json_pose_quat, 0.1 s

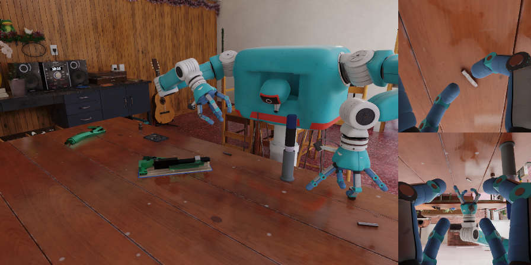R 398 -51 987, 0 71 -70, -70 50 51, 57, tips 0 -35 123, 35 0 123, 0 35 123, -35 0 123. L 378 362 839, 0 0 -100, -77 -64 0, 22, tips 0 19 112, 96 0 109, 0 -17 111, -96 0 109. Base. Camera 1108 528 1216, -69 -66 -30, -69 73 -2
{"right": {"position": [0.398, -0.051, 0.987], "rotation": [0.146, -0.351, 0.853, 0.357], "gripper": 0.057, "thumb": [0.000, -0.035, 0.123], "index": [0.035, 0.000, 0.123], "middle": [0.000, 0.035, 0.123], "ring": [-0.035, 0.000, 0.123]}, "left": {"position": [0.378, 0.362, 0.839], "rotation": [0.001, 0.907, -0.422, 0.002], "gripper": 0.022, "thumb": [0.000, 0.019, 0.112], "index": [0.096, 0.000, 0.109], "middle": [0.000, -0.017, 0.111], "ring": [-0.096, 0.000, 0.109]}, "base": [0.000, 0.000, 0.000]}

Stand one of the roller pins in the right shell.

{"right": {"rotation": [0.146, -0.350, 0.854, 0.357], "gripper": 0.058, "thumb": [0.000, -0.036, 0.123], "index": [0.036, 0.000, 0.123], "middle": [0.000, 0.036, 0.123], "ring": [-0.036, 0.000, 0.123]}, "left": {"position": [0.374, 0.403, 0.815], "rotation": [0.001, 0.885, -0.465, 0.002], "gripper": 0.018, "thumb": [0.000, 0.017, 0.110], "index": [0.095, 0.000, 0.110], "middle": [0.000, -0.012, 0.108], "ring": [-0.095, 0.000, 0.110]}}
